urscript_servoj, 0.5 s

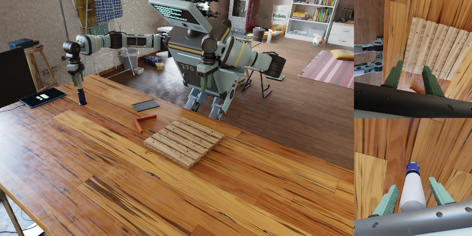R joints 129 48 -93 53 -88 94 66, 626 -488 149, 0 -1 -100, -88 -47 0, 66. L joints 142 58 -83 115 -69 106 -32, 432 279 267, -1 0 -100, 100 -4 -1, 41. Torso joints 333. Base. Camera 1458 871 818, -68 -51 -53, -60 80 1
servoj([2.2493, 0.8451, -1.6227, 0.9240, -1.5364, 1.6458, 1.1554]) # right
rq_move(103) # right
servoj([2.4826, 1.0171, -1.4563, 2.0058, -1.2120, 1.8573, -0.5563]) # left
rq_move(159) # left
set_torso([0.333])
set_base([0.000, 0.000, 0.0000])

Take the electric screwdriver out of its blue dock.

servoj([2.2492, 0.8455, -1.6221, 0.9248, -1.5363, 1.6445, 1.1556]) # right
rq_move(192) # right
servoj([2.4831, 1.0169, -1.4565, 2.0067, -1.2128, 1.8576, -0.5548]) # left
